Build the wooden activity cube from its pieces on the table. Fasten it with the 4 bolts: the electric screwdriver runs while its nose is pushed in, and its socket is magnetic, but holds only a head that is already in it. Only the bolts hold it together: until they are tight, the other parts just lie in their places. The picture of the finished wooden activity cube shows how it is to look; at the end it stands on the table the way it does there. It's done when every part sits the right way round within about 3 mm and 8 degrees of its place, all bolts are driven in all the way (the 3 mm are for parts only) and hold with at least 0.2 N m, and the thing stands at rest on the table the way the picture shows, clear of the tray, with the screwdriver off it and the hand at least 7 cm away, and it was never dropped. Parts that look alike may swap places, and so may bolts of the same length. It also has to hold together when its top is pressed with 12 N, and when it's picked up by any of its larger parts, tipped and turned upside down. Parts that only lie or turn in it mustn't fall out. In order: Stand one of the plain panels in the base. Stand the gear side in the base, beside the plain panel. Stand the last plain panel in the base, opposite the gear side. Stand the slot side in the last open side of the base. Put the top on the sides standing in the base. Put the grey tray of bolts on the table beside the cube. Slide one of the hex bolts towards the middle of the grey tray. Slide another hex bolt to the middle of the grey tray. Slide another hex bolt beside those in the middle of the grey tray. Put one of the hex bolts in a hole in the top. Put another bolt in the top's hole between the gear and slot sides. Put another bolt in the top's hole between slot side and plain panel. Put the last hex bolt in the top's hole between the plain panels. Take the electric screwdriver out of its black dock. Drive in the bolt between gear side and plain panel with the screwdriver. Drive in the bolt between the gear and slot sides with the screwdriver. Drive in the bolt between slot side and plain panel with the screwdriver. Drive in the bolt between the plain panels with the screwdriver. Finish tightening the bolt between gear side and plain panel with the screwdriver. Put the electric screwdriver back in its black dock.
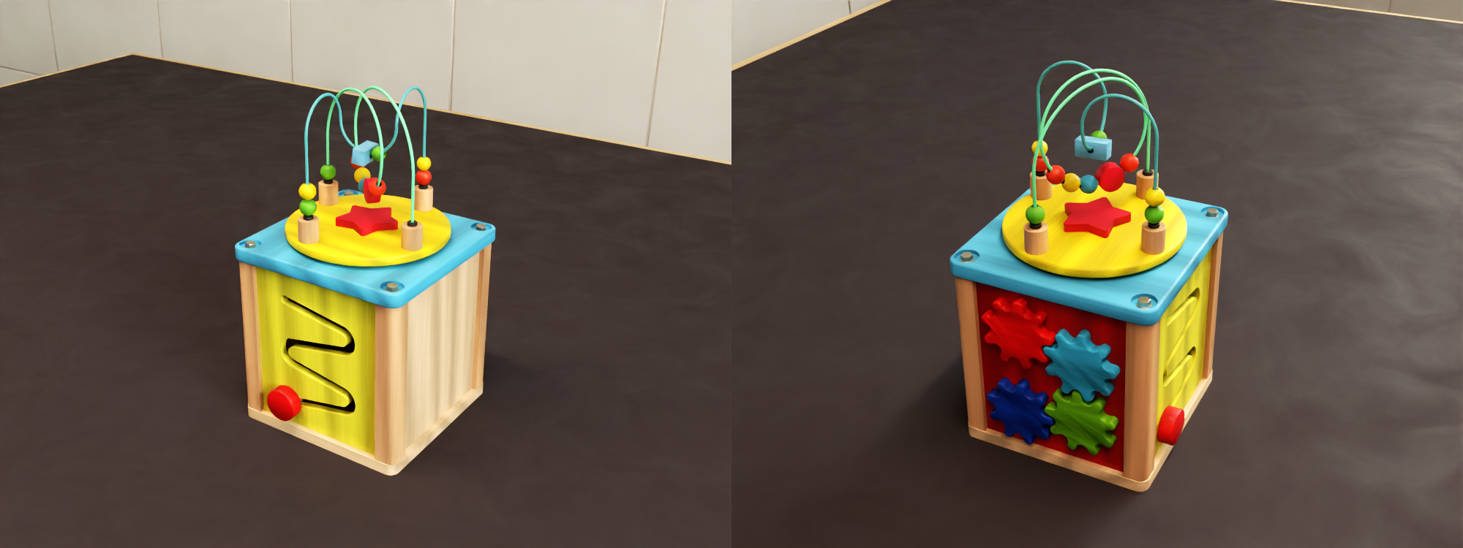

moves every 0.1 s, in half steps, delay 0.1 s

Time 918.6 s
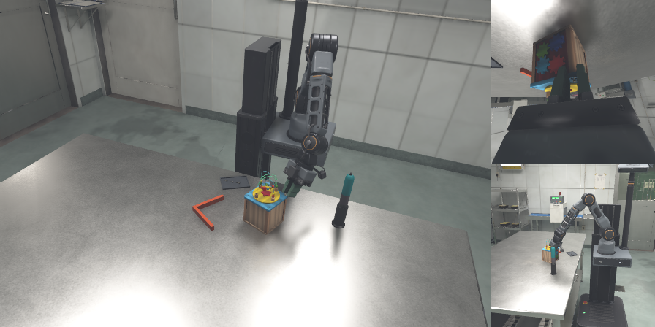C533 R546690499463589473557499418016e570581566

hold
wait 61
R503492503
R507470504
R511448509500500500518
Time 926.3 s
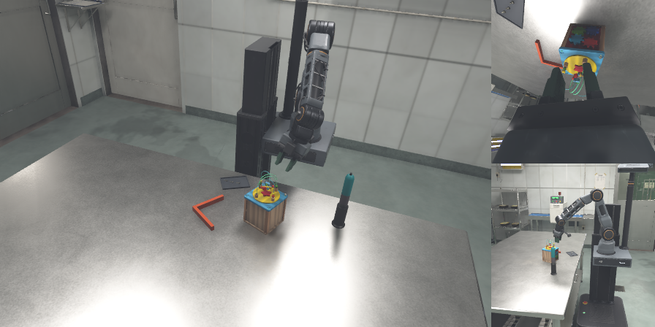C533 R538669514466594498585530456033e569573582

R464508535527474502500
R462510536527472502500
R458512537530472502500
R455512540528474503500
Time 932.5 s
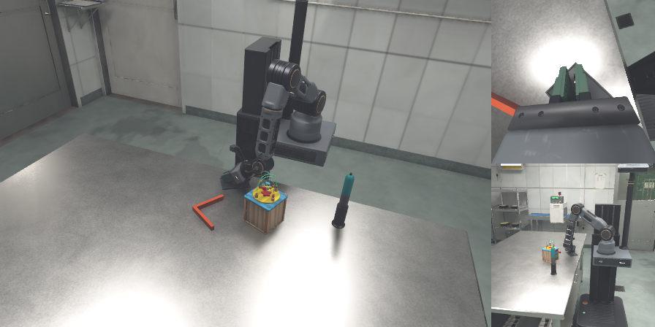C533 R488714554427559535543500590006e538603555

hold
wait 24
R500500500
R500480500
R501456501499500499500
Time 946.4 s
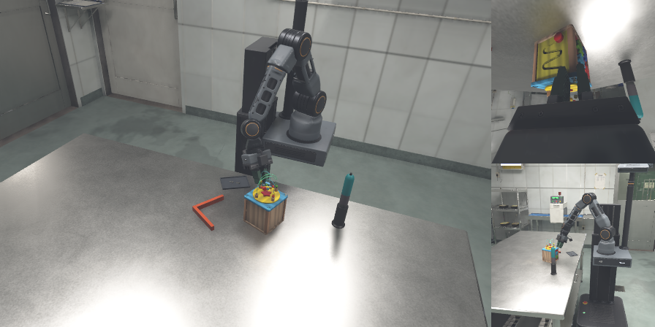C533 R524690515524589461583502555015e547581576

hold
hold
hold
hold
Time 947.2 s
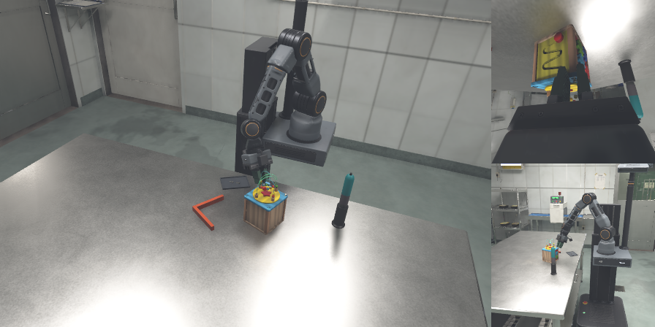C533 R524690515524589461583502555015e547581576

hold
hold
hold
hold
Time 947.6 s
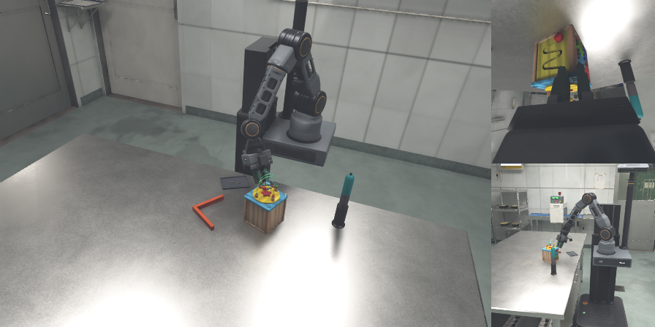C533 R524690515524589461583502555015e547581576

hold
hold
hold
hold
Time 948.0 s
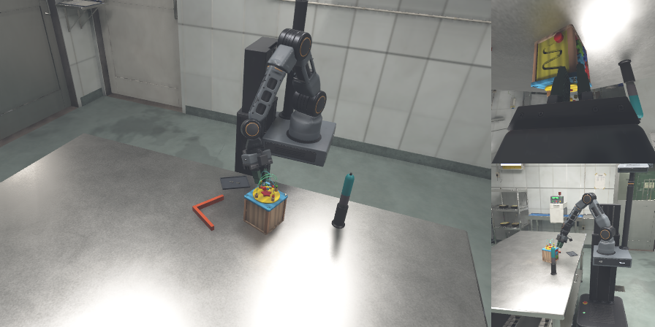C533 R524690515524589461583502555015e547581576

hold
hold
hold
hold
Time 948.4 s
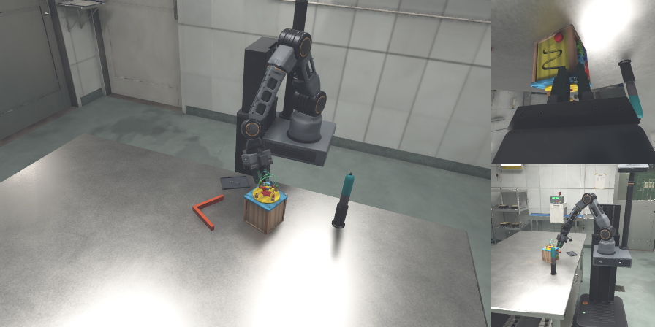C533 R524690515524589461583502555015e547581576

hold
hold
hold
hold
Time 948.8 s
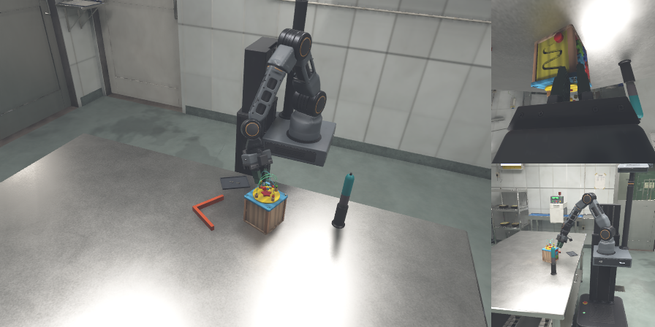C533 R524690515524589461583502555015e547581576

hold
hold
hold
hold
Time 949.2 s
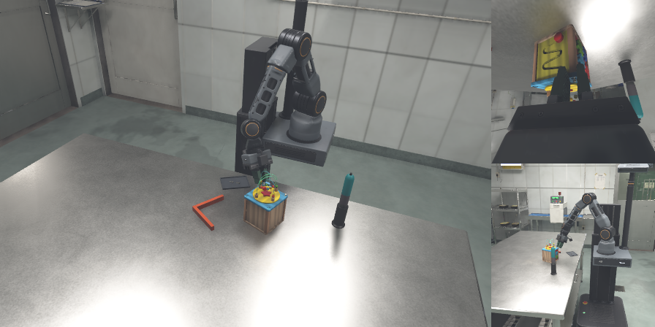C533 R524690515524589461583502555015e547581576

hold
hold
hold
hold
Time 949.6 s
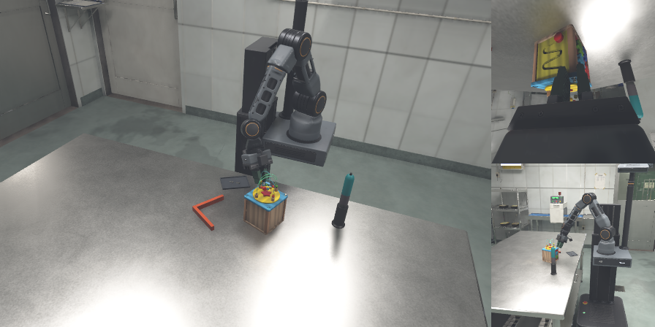C533 R524690515524589461583502555015e547581576

hold
hold
hold
hold
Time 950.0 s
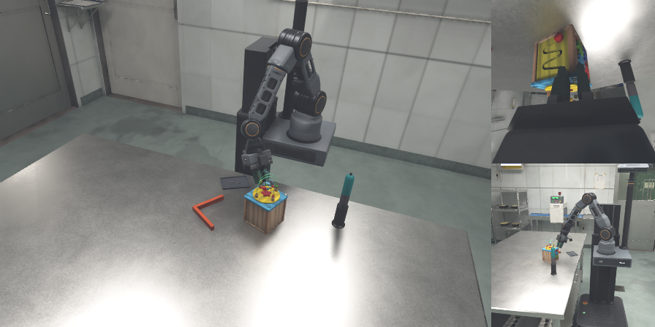C533 R524690515524589461583502555015e547581576

hold
hold
hold
hold
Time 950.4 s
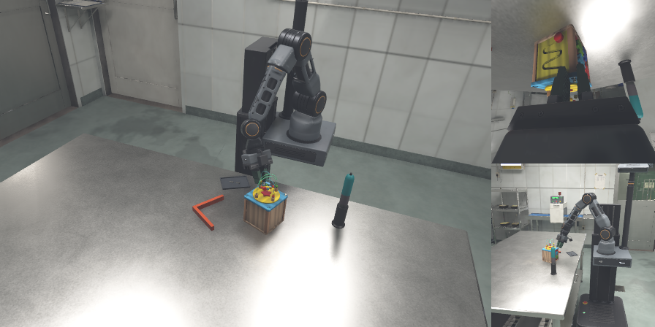C533 R524690515524589461583502555015e547581576

hold
hold
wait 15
R500498500
R499480504
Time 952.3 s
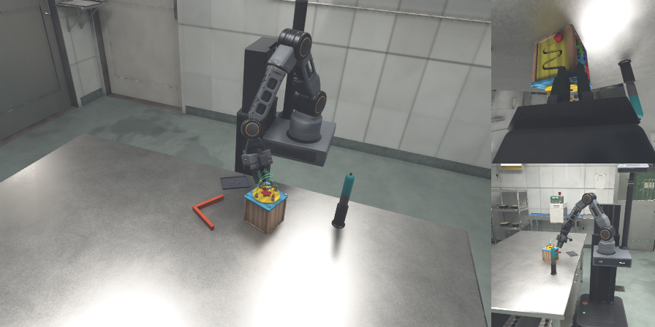C533 R524690515524589461583502555015e547581576

R497456508500500500518
R494436514
R491428517503498500500
R485434522508496509500
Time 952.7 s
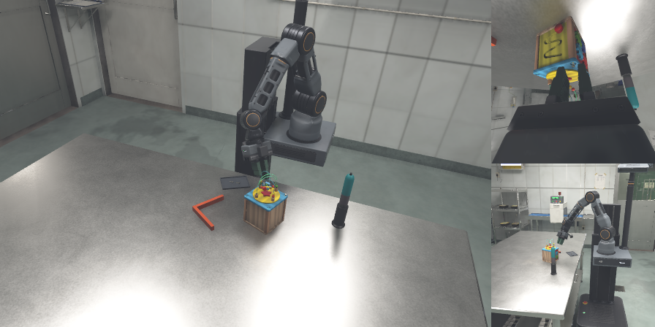C533 R522676518524589462583502556032e552576583

R480446525518492519500
R477464528524490525500
R477480528525490529500
R475494529525490529500
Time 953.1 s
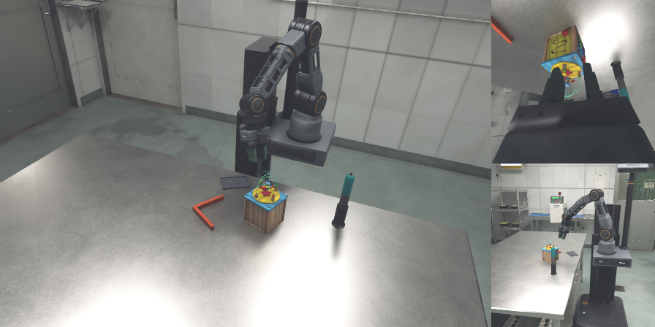C533 R518670524511596476579506561033e557573588

R474500531525488529500
R471508533526488527500
R472514538526488527500
R471520539526490530500
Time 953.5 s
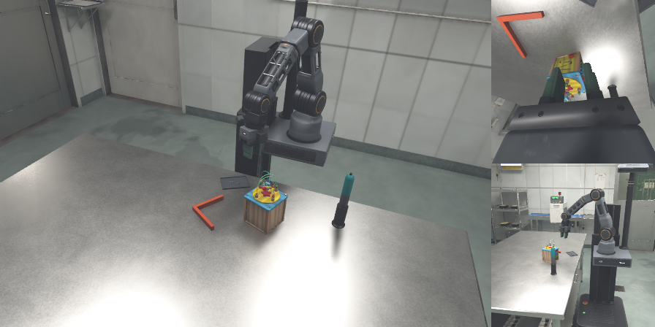C533 R512671531492600495572509569033e559573588

R470524538526490530500
R470528538525488529500
R470532538525488529500
R472536538525488529500
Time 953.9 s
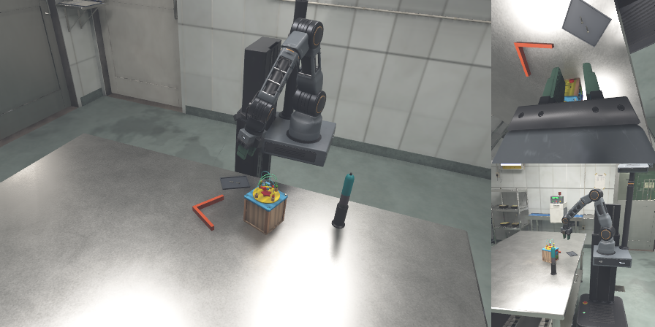C533 R506677539471595511564511577033e558574585

R471540533525490529500
R472544532526490527500
R474546531528490529500
R477548528526488530500
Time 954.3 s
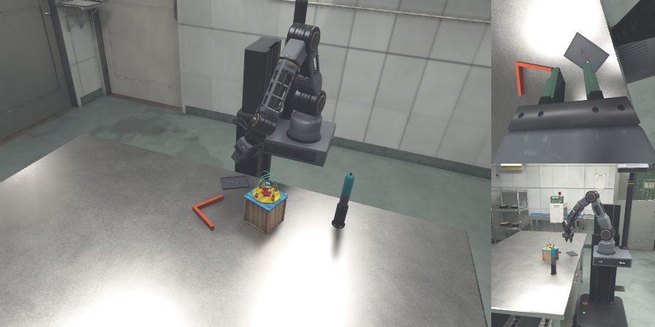C533 R499687546449582526554507584033e554578577

R480548525525488529500
R483550522525490529500
R485552520525490529500
R488560514521492522500
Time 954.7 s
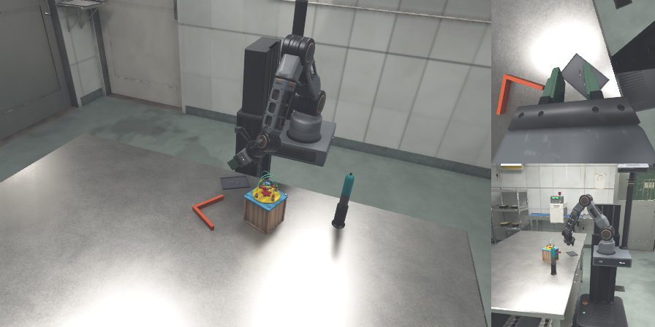C533 R496696550433566534548503588033e548587565

R491566508514494514500
R496562504
R500550500
R501528501
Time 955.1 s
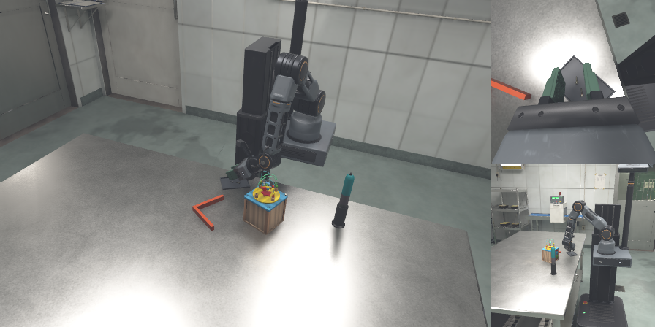C533 R495710552428559536545500589033e543598555

R501510501
hold
hold
R500500500
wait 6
R500500500500500500478
hold
hold
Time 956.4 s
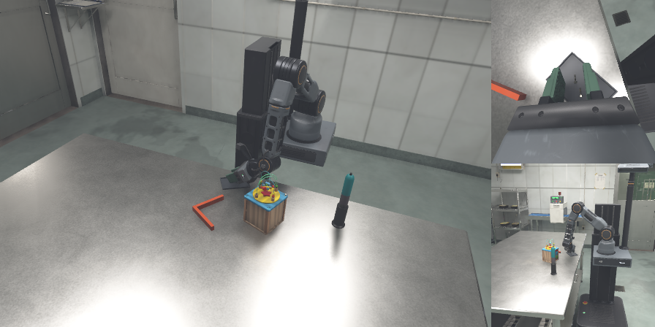C533 R495710552428560536545500589033e543599555

hold
hold
hold
hold
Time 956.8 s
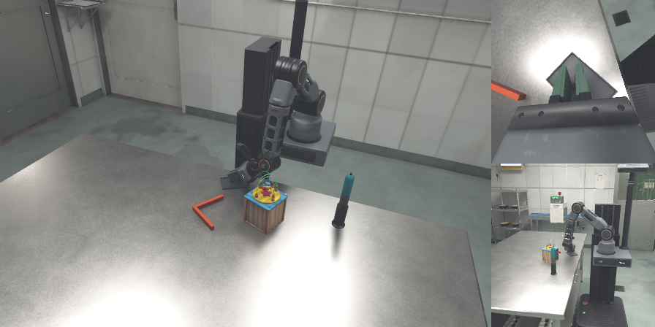C533 R495710552428560536545500589011e543599555

R499506501
R496514501
R496516501
R497514500
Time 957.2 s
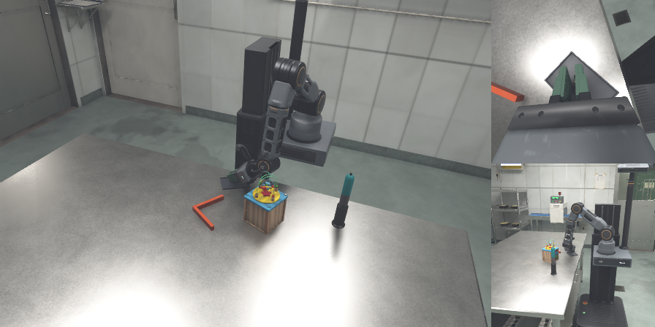C533 R494712552428560536545500589011e542601554

R500510500
R500508500
hold
hold
hold
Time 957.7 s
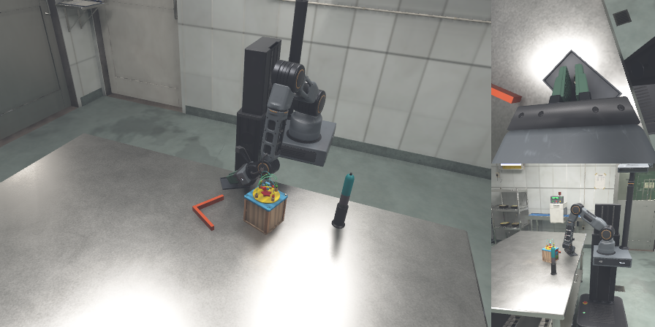C533 R494714552428559536545500589011e541602553

R499504501500500500500
hold
hold
R500504500
R500504500500500500489
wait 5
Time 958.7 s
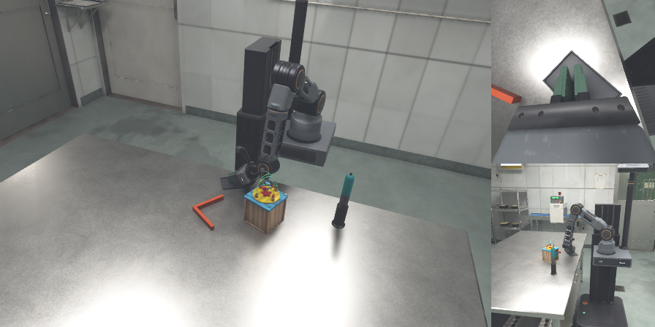C533 R494714552428559537545500589006e541602553

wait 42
R500502500
R500484500
R500460500
R501440499497500497500
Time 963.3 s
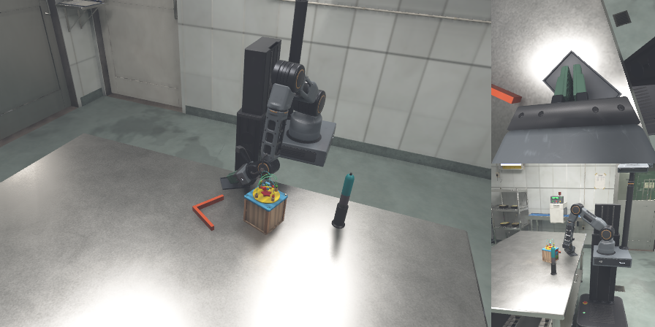C533 R494711552428559536545500589006e543599555

R502432493496500493500
R503430480492500483500
R506436469488500473500
R508444462485500467500
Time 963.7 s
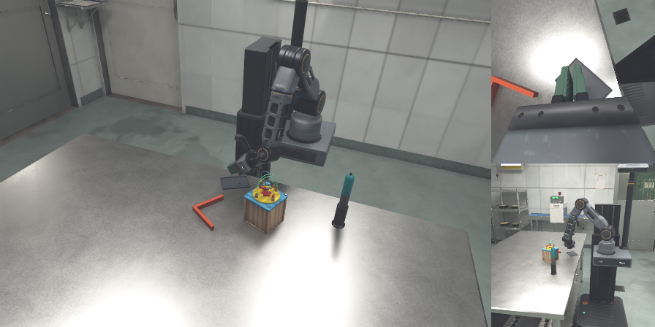C533 R494697549433567533545500589006e548586566

R509450458484500466500
R511454454484498466500
R512456446484498466500
R514458442484500466500
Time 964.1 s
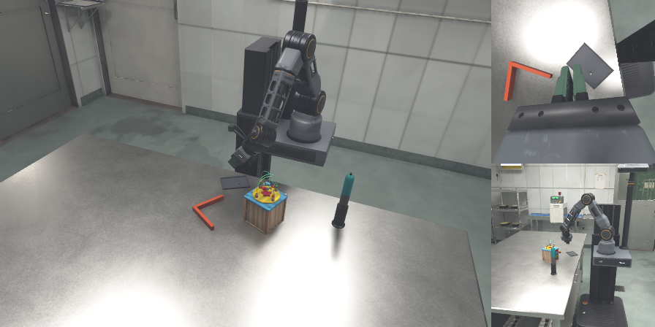C533 R497686540452584524544500590006e552580574

R514458437482500464500
R515462435481498466500
R515464435482498467500
R515470435484498466500
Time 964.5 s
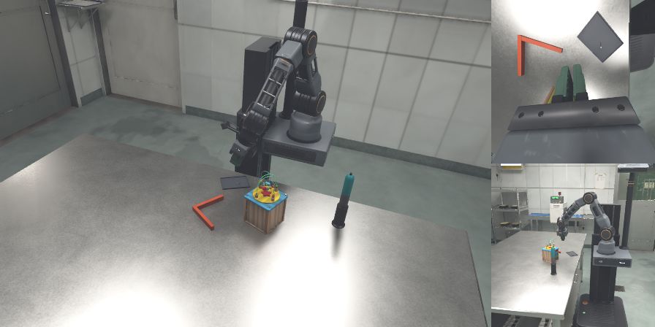C533 R500676525476597510544501590006e552579576

R513476435482500464500
R513484438482500464500
R514486439484500466500
R517490442484498466500
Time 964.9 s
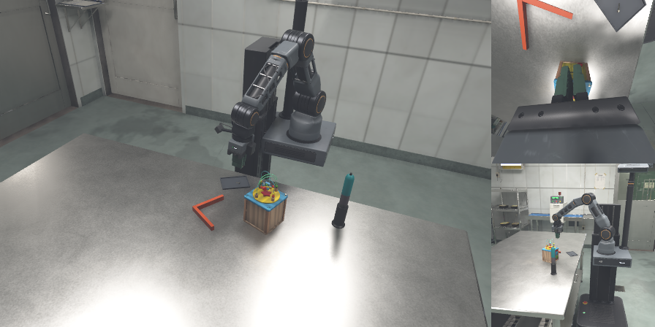C533 R502672513498600500543501590006e547583572

R517494445484498466500
R515502452482500464500
R514510456484500466500
R511524462485500467500
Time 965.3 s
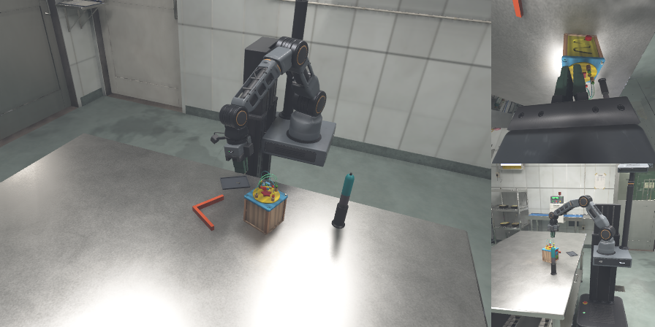C533 R506672501526596486543501590006e541589567

R509534466486500469500
R506546477491500479500
R504550490493500490500
R503548497
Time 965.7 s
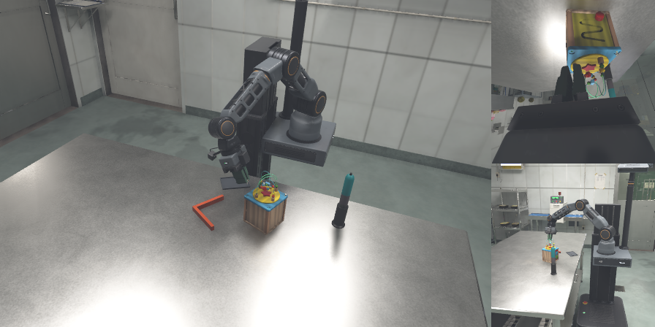C533 R507679496540589480543501590006e535596563

R500540500
R499524501
R501508501
hold
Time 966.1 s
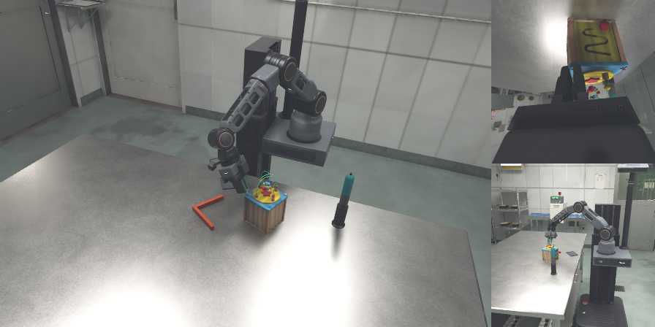C533 R507686496541589479543502590006e534598561

R500500500
hold
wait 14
R500502500
R500510503
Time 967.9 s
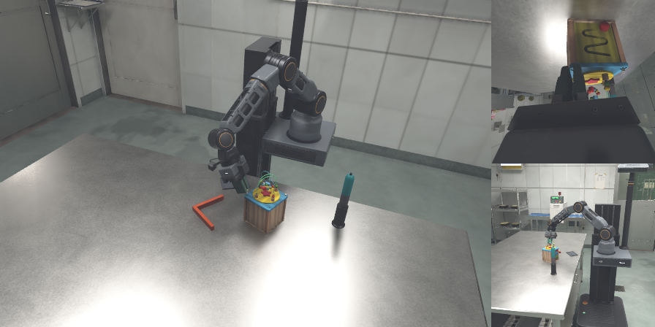C533 R507686496541589479543502590006e534598561

R500516503
R499518501
R500514500
hold
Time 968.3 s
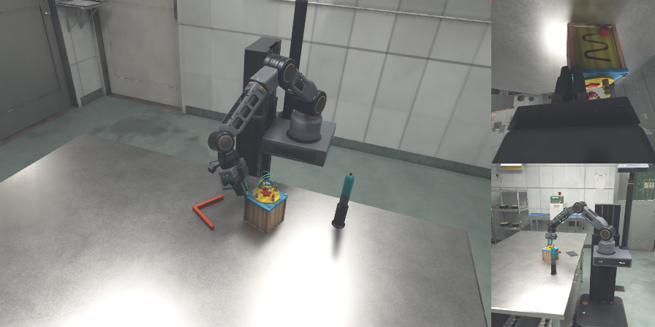C533 R507689496541589479543502590006e533600561

hold
hold
hold
hold
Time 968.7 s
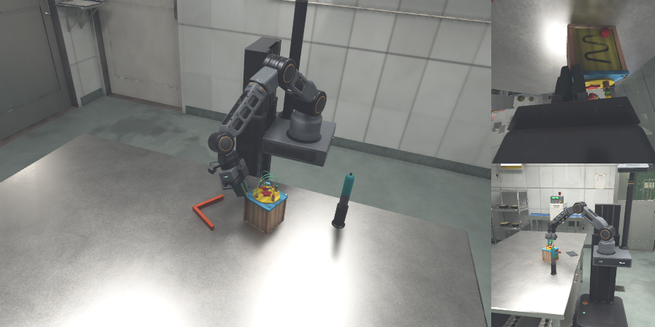C533 R507690496541589479543502590006e533600561

hold
hold
hold
hold
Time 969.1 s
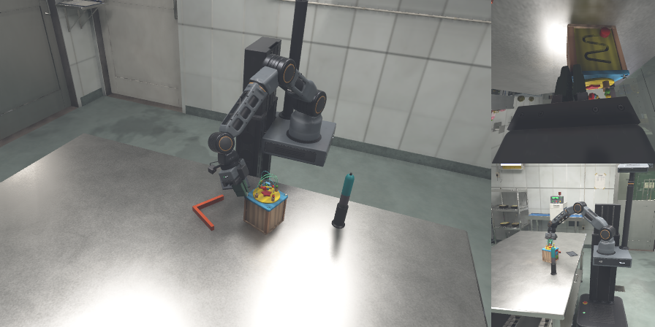C533 R507689496541589479543502590006e533600561

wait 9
R499502499
R499504499
hold
R499502501
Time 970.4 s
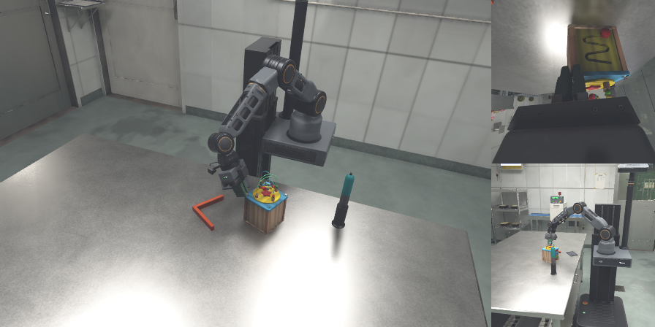C533 R507690496541589479543502590006e533600560

hold
hold
hold
R500500500500500500515
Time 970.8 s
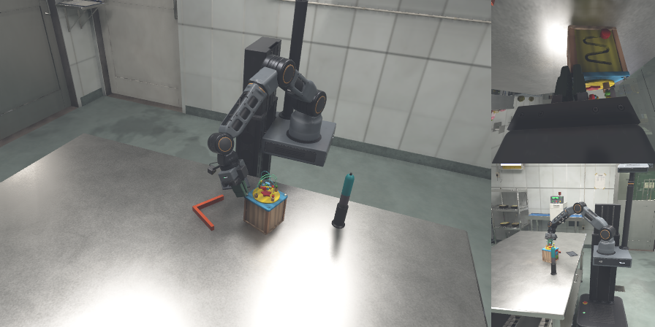C533 R507690496541589479543502590006e533600560

R500500500500500500509
hold
hold
hold
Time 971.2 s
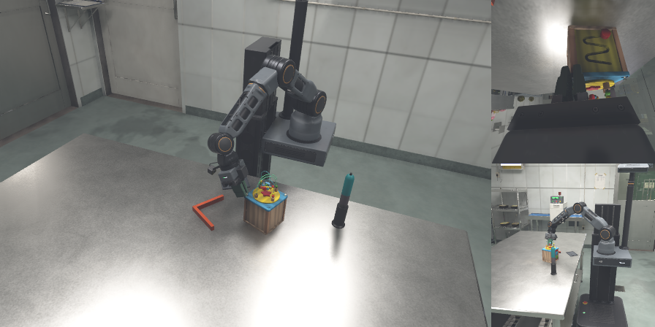C533 R507690496541589479543502590013e533600560

hold
hold
hold
hold
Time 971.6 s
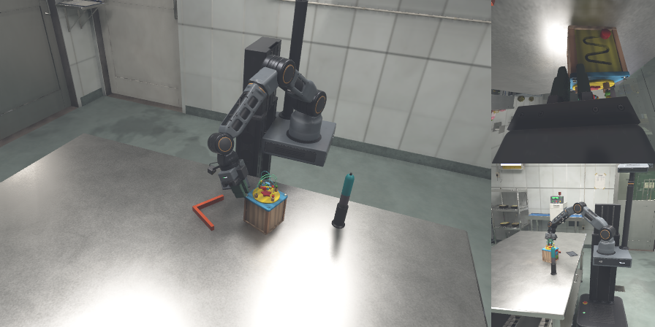C533 R507690496541589479543502590015e533600560

hold
hold
hold
hold
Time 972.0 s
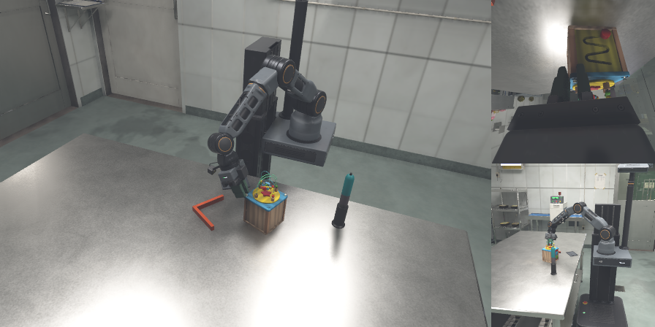C533 R507690496541589479543502590015e533600560

hold
hold
hold
hold
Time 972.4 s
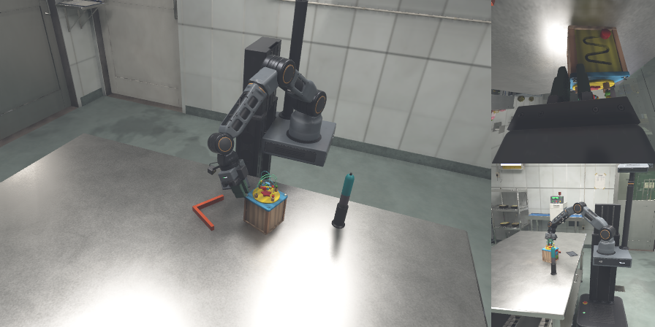C533 R507690496541589479543502590015e533600560

hold
hold
hold
hold
